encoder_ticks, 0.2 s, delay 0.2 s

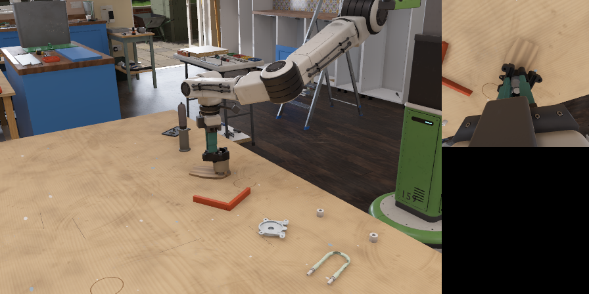R joints -15 67 97 88 -67 -82 -62, 720 -275 102, 1 -1 -100, -24 -97 0, 20. Torso joints 489. Base. Camera 1374 985 645, -45 -82 -36, -87 49 -4
1883,2812,3149,3047,1283,1109,1340,20,489,0,0,2048

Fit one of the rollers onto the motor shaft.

1883,2809,3150,3043,1286,1112,1342,35,489,0,0,2048
